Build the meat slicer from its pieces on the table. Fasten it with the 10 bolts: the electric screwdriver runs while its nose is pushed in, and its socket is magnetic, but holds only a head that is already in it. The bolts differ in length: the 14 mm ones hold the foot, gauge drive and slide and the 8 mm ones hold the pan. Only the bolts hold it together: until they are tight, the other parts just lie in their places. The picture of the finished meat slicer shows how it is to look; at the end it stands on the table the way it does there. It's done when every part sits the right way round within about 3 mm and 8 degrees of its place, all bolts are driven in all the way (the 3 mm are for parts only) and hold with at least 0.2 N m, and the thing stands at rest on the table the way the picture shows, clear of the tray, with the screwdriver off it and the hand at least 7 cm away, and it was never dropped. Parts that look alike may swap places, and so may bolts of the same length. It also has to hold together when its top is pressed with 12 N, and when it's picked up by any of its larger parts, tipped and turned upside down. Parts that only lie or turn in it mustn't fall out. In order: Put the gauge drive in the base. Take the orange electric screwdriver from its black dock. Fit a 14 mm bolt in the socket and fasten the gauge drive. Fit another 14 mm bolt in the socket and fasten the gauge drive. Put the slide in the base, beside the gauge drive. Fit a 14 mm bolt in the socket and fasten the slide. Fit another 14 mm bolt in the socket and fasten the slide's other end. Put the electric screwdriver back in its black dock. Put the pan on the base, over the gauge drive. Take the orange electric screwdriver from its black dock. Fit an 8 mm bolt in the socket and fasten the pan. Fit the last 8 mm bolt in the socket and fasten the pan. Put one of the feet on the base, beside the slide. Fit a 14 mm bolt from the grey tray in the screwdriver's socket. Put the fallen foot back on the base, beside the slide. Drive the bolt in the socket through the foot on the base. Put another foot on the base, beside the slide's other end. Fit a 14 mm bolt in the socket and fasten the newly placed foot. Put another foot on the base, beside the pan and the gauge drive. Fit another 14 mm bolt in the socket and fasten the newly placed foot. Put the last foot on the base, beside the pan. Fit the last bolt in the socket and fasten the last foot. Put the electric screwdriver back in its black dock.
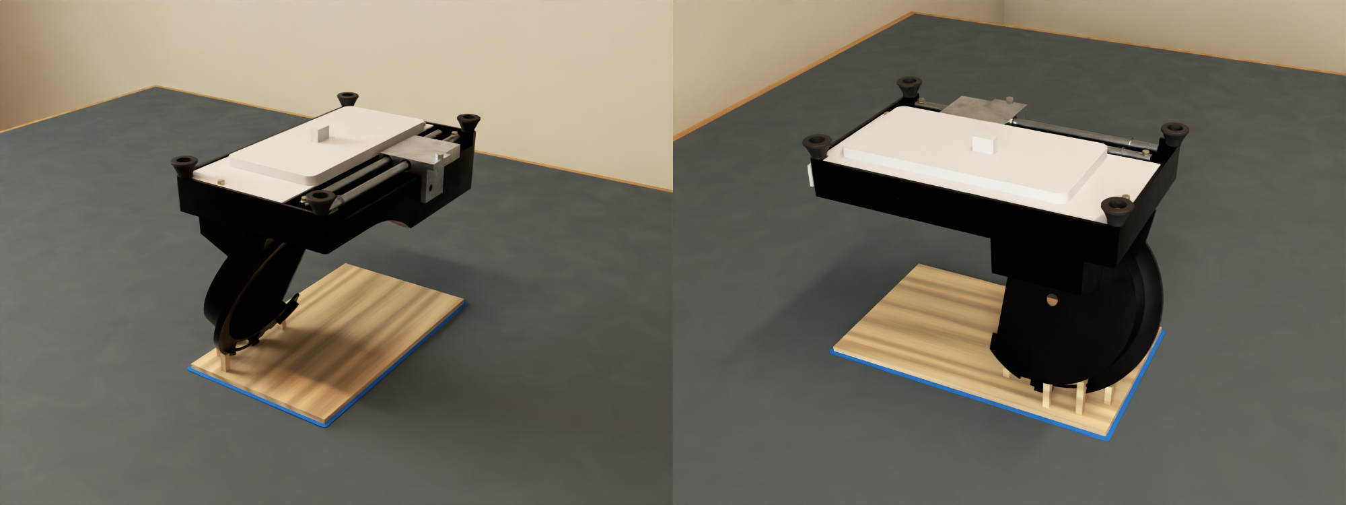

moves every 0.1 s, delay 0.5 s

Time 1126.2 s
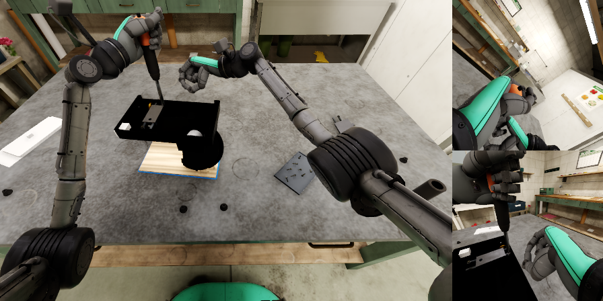C551 R469580375434572478443472578000t517541606i519551608m507544564r490542558l478541552e549562292 L469537375593494537537507407000t536435602i520464571m505465570r491469565l478469560e428591265

L499505501l499490488
hold
hold
hold
